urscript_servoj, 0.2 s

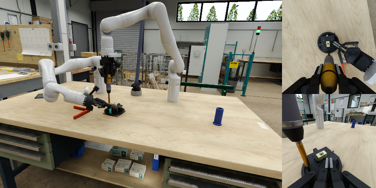R joints -22 94 -72 69 14 74 104, 474 -39 67, -57 75 -34, 80 60 0, 1. L joints 35 36 -23 76 14 71 52, 419 -60 215, 0 0 -100, 94 -34 0, 30. Camera 1278 377 410, -93 -24 -29, -26 96 3
servoj([-0.3808, 1.6448, -1.2629, 1.2107, 0.2366, 1.2918, 1.8151]) # right
rq_move(251) # right
servoj([0.6050, 0.6346, -0.3943, 1.3202, 0.2444, 1.2380, 0.9110]) # left
rq_move(166) # left

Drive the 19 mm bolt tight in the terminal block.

servoj([-0.3801, 1.6466, -1.2572, 1.2123, 0.2427, 1.2869, 1.8153]) # right
rq_move(246) # right
servoj([0.6033, 0.6383, -0.3937, 1.3372, 0.2465, 1.2157, 0.9096]) # left
rq_move(195) # left
